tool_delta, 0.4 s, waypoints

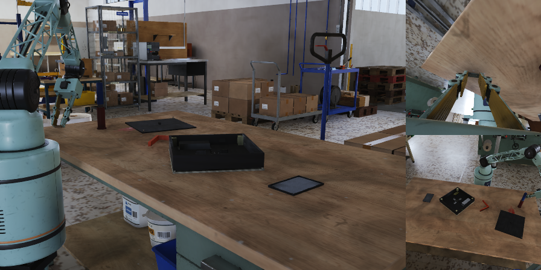R -722 380 1987, -9 77 -63, 99 -1 -15, 35. Base. Camera 419, 0 22 98, 100 0 0

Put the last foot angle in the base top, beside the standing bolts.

R505500497514470511491 B500500500
